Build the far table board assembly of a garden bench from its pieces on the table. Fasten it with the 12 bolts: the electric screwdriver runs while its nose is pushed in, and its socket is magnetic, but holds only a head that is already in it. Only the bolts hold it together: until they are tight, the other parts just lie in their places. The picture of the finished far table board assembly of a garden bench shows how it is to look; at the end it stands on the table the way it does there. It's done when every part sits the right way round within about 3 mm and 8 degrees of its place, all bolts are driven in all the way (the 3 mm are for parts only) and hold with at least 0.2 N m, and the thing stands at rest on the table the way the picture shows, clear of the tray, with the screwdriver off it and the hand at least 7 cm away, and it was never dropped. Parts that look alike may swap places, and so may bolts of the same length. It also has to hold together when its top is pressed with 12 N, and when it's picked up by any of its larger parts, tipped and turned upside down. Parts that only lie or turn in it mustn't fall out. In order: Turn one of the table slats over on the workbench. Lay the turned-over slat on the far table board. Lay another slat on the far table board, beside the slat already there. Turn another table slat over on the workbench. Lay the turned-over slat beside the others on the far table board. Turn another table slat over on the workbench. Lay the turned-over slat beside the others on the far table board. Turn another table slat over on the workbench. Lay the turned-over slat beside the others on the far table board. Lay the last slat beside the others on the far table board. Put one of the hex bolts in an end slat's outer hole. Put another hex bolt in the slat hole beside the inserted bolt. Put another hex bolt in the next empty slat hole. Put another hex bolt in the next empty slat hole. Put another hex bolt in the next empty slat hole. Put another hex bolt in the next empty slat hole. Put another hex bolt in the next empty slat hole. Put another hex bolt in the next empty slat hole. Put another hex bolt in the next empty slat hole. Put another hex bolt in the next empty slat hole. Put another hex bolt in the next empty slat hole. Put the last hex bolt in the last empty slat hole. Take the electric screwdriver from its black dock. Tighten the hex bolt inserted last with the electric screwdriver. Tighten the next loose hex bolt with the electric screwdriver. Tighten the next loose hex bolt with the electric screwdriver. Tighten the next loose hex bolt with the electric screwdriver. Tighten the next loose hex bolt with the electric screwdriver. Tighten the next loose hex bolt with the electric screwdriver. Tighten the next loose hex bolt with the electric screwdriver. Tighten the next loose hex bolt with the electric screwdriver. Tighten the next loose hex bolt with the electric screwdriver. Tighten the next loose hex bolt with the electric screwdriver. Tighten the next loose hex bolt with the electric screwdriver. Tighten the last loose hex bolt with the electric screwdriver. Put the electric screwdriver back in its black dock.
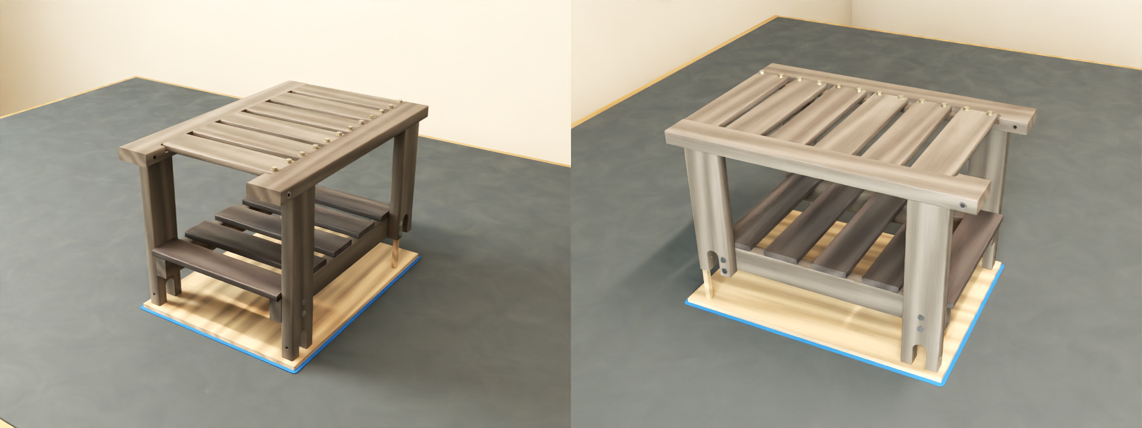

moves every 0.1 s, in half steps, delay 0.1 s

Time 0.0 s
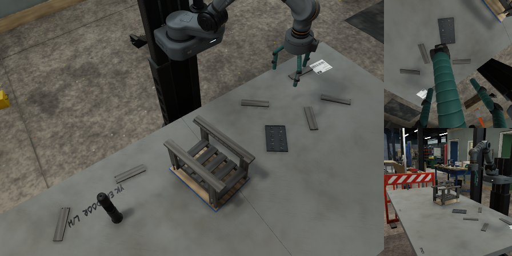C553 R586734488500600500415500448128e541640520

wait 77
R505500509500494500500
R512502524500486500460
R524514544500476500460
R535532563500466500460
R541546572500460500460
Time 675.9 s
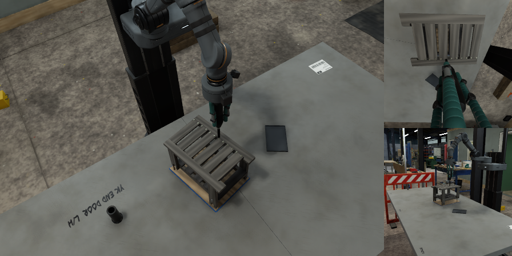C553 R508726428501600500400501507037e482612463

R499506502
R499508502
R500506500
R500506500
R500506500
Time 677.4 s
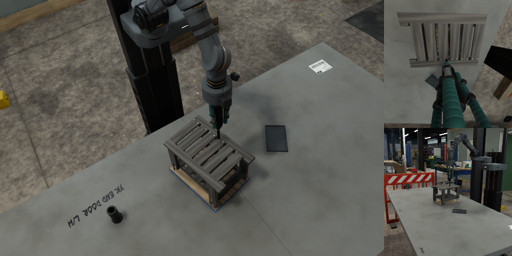C553 R507730428501600500400501507037e483614461

hold
hold
hold
R500506500
hold
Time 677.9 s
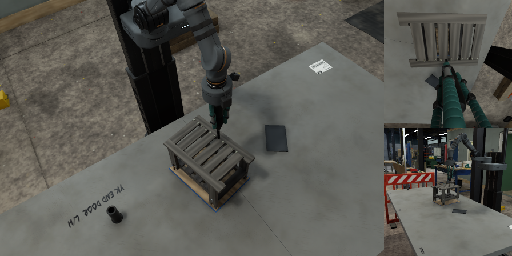C553 R507730428501600500400501507037e483614461

hold
R500506500
hold
Re514500501
R500506500
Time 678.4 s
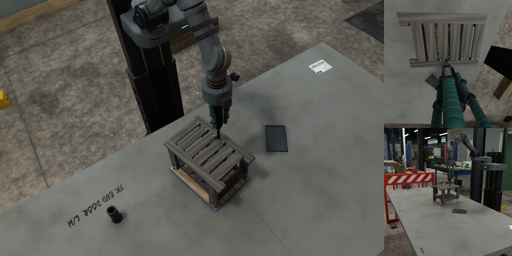C553 R507730428501600500400501507037e483614461

R502508501
hold
R500508500
hold
R500508500
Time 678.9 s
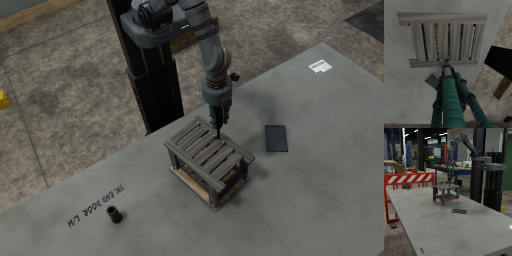C553 R507730428501600500400501507037e484613462

hold
R500510500
hold
R500508500500502500500
hold
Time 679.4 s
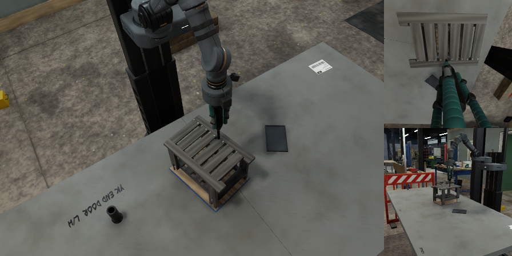C553 R507730428501600499400501508037e484614462

R500510500
hold
hold
hold
hold
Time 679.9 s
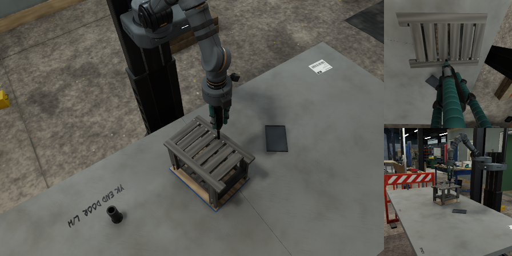C553 R507730428501600499400501508037e484614462

hold
R500508500500502500500
R500510500
hold
hold
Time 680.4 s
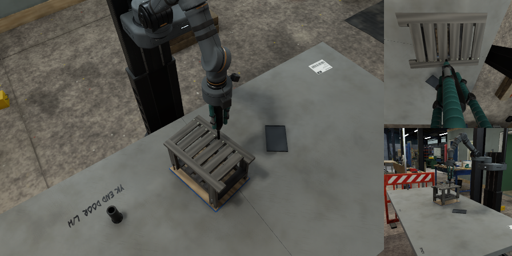C553 R507731428501600499400501509037e485614461

hold
hold
hold
hold
R500510500500502500500
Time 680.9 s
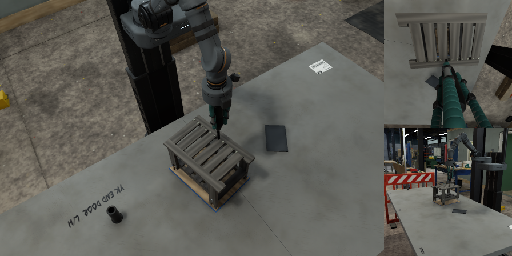C553 R507731428501600499400501509037e485614461

hold
hold
hold
hold
hold
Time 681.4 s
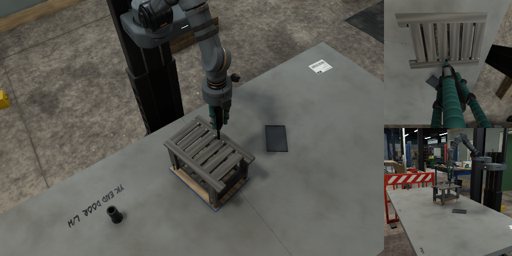C553 R507731428501600499400501510037e485614461

hold
R500510500502502501500
R501498498500502500500
hold
hold
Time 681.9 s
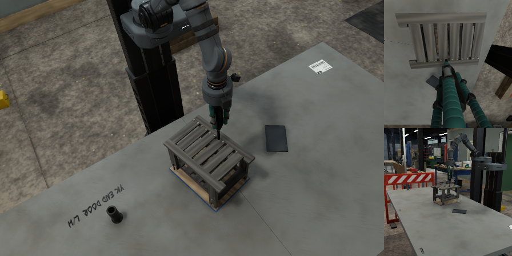C553 R507730428500600499400500509037e485613462

hold
hold
hold
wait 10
R501492498
R501482498
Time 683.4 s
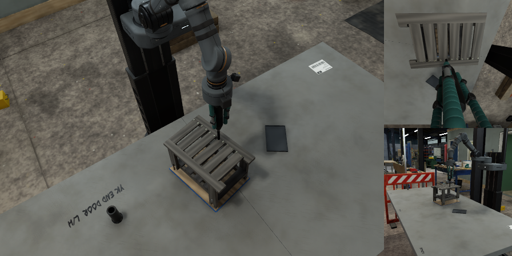C553 R507730428500600499400500509037e484613462

R505478494500498500500
R507478491
R513488487500498500500
R516496482500496500500
R515500484
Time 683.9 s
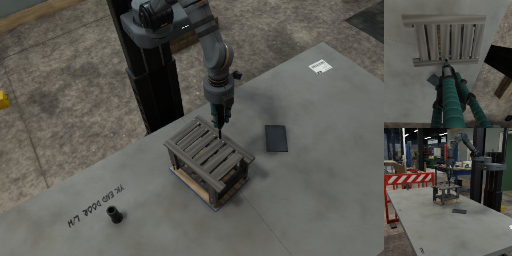C553 R510726426500600500400500508037e485614462

R513500487
R505498494
hold
hold
hold
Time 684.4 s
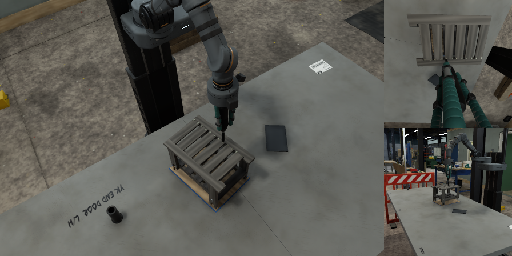C553 R512727423500600500400500507037e486615461

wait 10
R500500503
R500506503
R500508503
R499508502
R499506502
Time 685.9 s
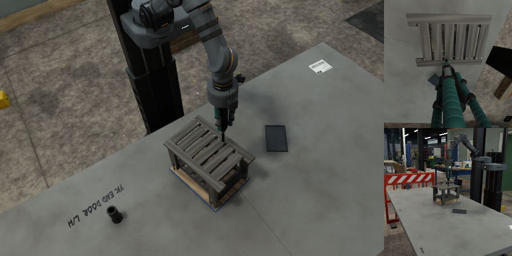C553 R512728424500600500400500507037e486615460

R499508502
R500508500
hold
hold
R500506500
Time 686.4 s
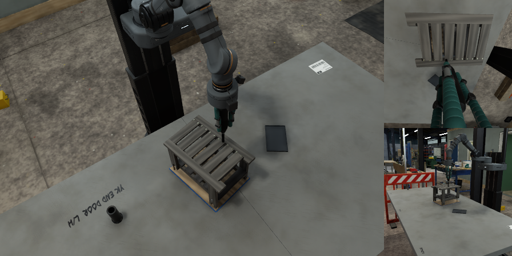C553 R512729424500600500400500507037e487616460

hold
R500506500
hold
R503506500
hold
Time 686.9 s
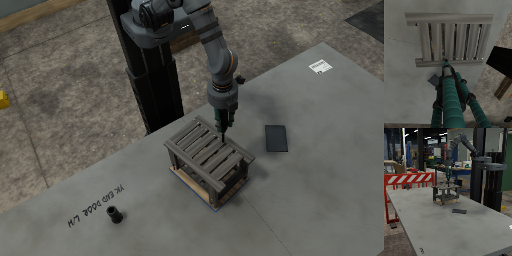C553 R512729424500600499400500507037e487616460

R500506500
R500508500
hold
hold
hold
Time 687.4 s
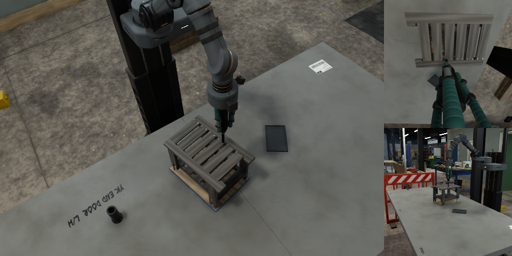C553 R512730424500600499400500507037e487616460

hold
hold
hold
hold
Re508502499
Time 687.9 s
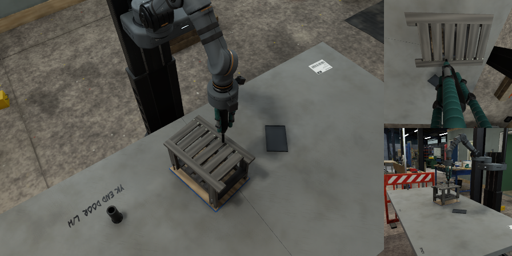C553 R512730424500600500400500507037e487616460

hold
hold
hold
hold
hold
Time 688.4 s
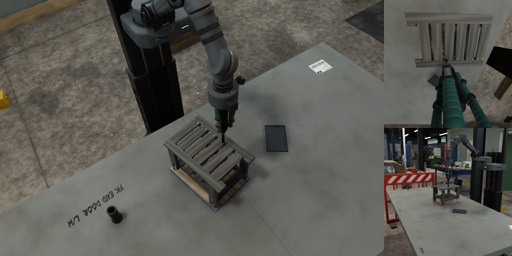C553 R512730424500600500400500507037e488616460

hold
hold
hold
hold
hold
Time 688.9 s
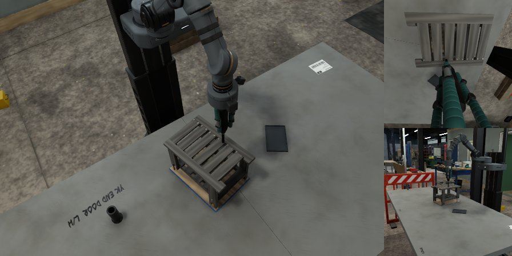C553 R512730424500600500400500507037e487616460

R500506500
R500508500
R500508500
hold
R500508500
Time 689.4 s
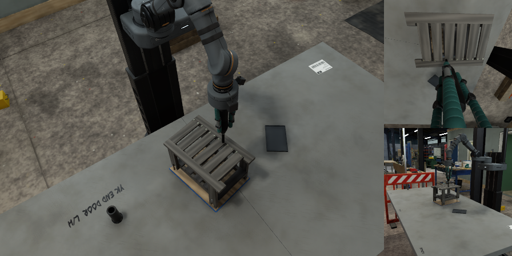C553 R512730424500600499400500507037e488617460

hold
R500508500
R500508500
hold
R500510500501502498500
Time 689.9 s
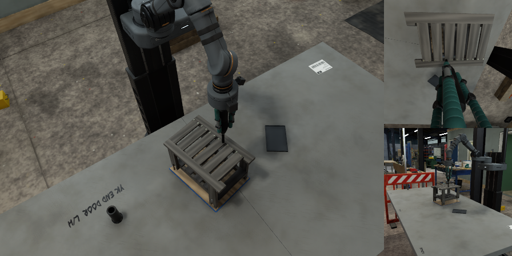C553 R512731424500600499400500507037e488617460

hold
hold
hold
hold
hold
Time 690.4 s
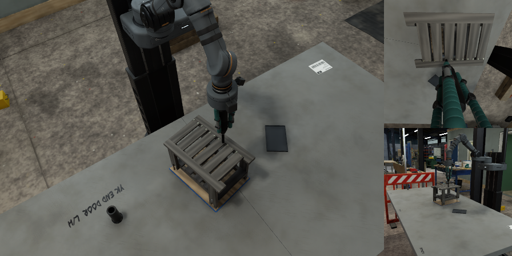C553 R511731424501600500400501508037e487617459

R502510501
R502510501502502501500
hold
R501498498500498500500
hold
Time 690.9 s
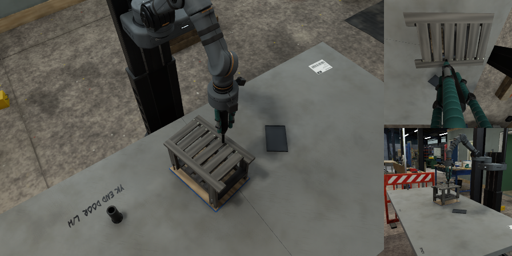C553 R512731424500600500400500508037e488617460

hold
hold
hold
hold
hold
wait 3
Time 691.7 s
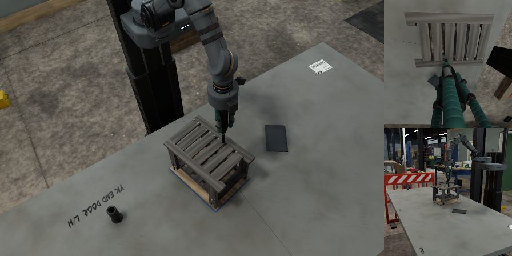C553 R512730424500600500400500507037e488617460

hold
hold
hold
hold
hold
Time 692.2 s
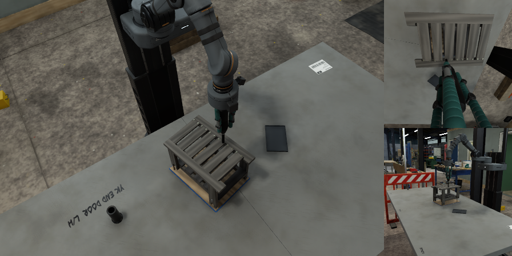C553 R512730424500600500400500507037e488617460

hold
hold
hold
hold
hold
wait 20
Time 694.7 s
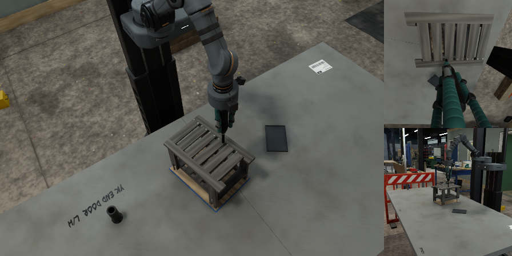C553 R512730424500600500400500507037e488617460

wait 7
R500500500
R498488499
R500480497
R506476492
R510480490
R514490485
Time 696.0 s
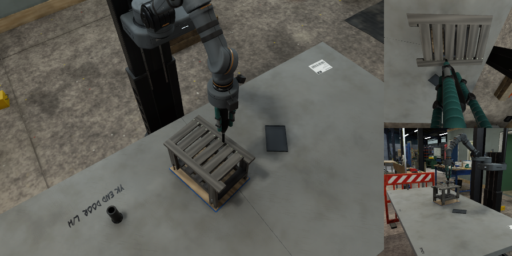C553 R512727422500600500400500507037e487616461

R515498484
R514500485
R510498490
hold
hold
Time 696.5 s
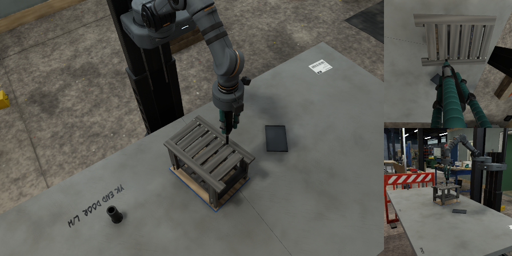C553 R516726419500600500400500507037e489618459

hold
hold
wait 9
R500498500
R499502502
R500506503
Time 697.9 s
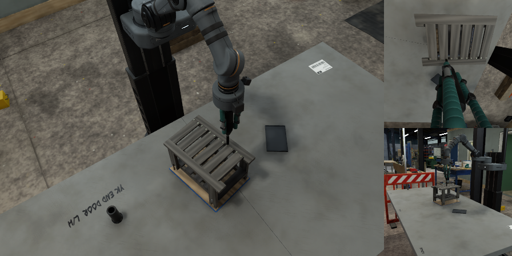C553 R516727419500600500400500507037e489618459

R500508503
R499508502
R499508502
R499510502
hold
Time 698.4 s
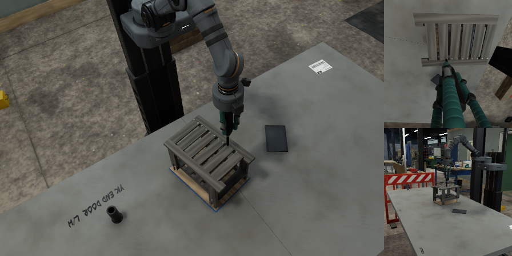C553 R516728419501600499400501507037e489619458

hold
R500504500
R500506500
hold
R500506500
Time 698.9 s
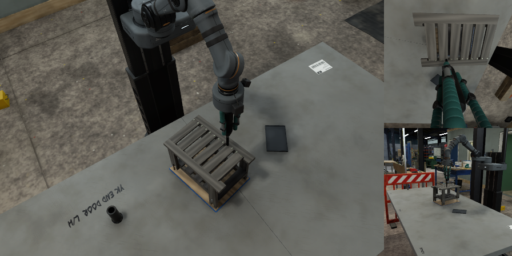C553 R516729419500600499400500507037e490619458

R500506500
R500508500
hold
hold
hold
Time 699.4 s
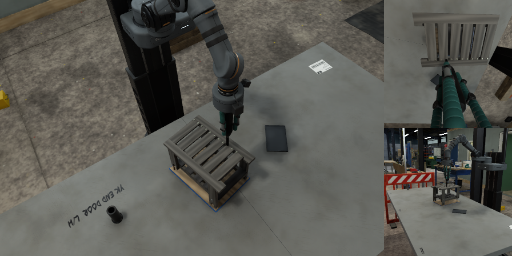C553 R516729419500600499400500507037e490619458

hold
R500508500
hold
hold
hold
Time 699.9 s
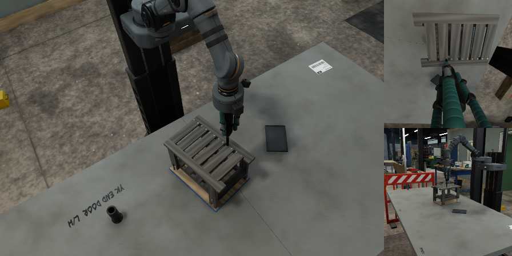C553 R516730419500600499400500507037e490620458

hold
hold
hold
hold
R500508500
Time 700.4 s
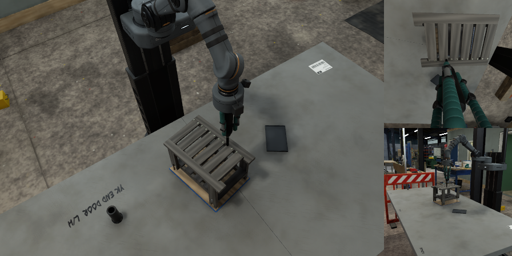C553 R516730419500600499400500507037e490620458

hold
R500508500
R500508500
R500510500
hold
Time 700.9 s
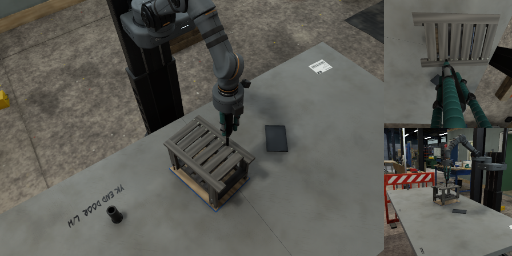C553 R516730419500600499400500507037e490620458

hold
R500508500500502500500
R500510500
hold
hold
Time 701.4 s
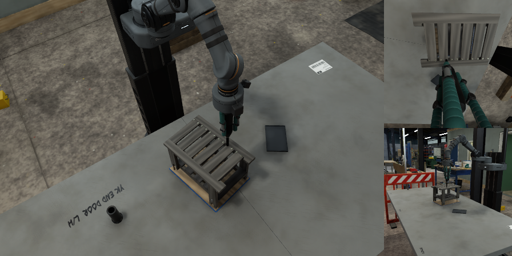C553 R516730419501600499400501508037e490620458

hold
hold
hold
R500510500
hold
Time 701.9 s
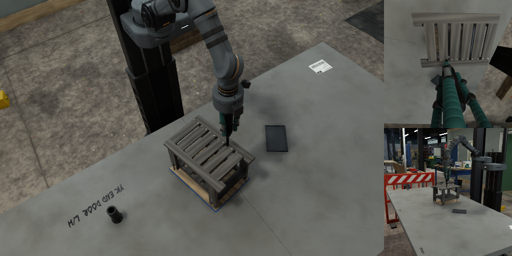C553 R516730419500600499400501508037e490620458

R500510500500502500500
hold
hold
hold
hold
